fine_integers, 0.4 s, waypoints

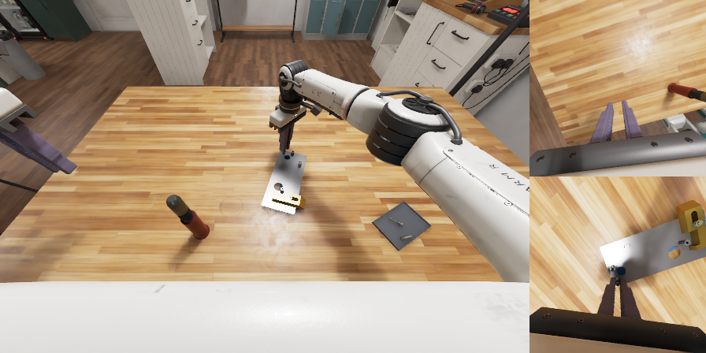R 616 -75 49, 0 0 -100, -71 71 0, 11. L 380 442 232, 0 0 -100, -14 -99 0, 20. Base. Head 0 55. Camera 142 0 532, 57 0 -82, 0 -100 0
61634,-7494,4929,12052,-28986,-9,1090,38015,44209,23209,31331,-2224,-20,2029,0,0,0,-2,9602

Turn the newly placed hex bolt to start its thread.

61706,-7448,4723,-229,-31455,-42,690,38046,44192,23209,31330,-2226,-23,2029,-17,1,1,1,9598
